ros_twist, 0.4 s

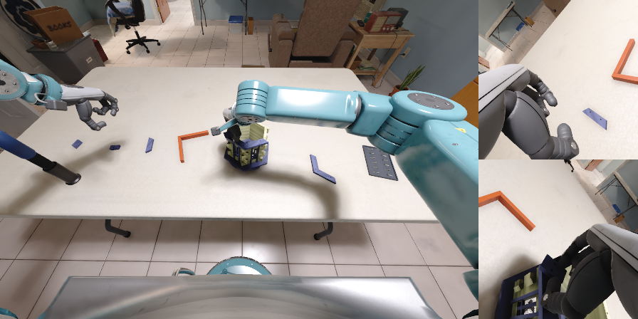R 543 23 128, 0 -1 -100, 94 34 0, 7, tips 18 31 106, 18 63 107, 6 44 66. L 541 395 191, 0 0 -100, -98 19 0, 19, tips 17 -24 106, 17 -71 108, 6 -44 74. Base. Head 0 55. Camera 167 0 524, 57 0 -82, 0 -100 0

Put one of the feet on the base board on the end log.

right_twist: {linear: {x: 0.000, y: 0.000, z: 0.000}, angular: {x: 0.00, y: 0.00, z: 0.00}}
right_gripper: {position: 0.011}
right_thumb: {thumb_x: -0.001, thumb_y: -0.013, thumb_z: 0.006}
right_index: {index_x: -0.001, index_y: 0.013, index_z: 0.001}
right_middle: {middle_x: 0.000, middle_y: 0.000, middle_z: 0.000}
left_twist: {linear: {x: 0.000, y: 0.000, z: 0.000}, angular: {x: 0.00, y: 0.00, z: 0.00}}
left_gripper: {position: 0.018}
left_thumb: {thumb_x: 0.000, thumb_y: 0.000, thumb_z: 0.000}
left_index: {index_x: 0.000, index_y: 0.000, index_z: 0.000}
left_middle: {middle_x: 0.000, middle_y: 0.000, middle_z: 0.000}
cmd_vel: {linear: {x: 0.000, y: 0.000}, angular: {z: 0.000}}
head: {pan: 0.00, tilt: 0.00}
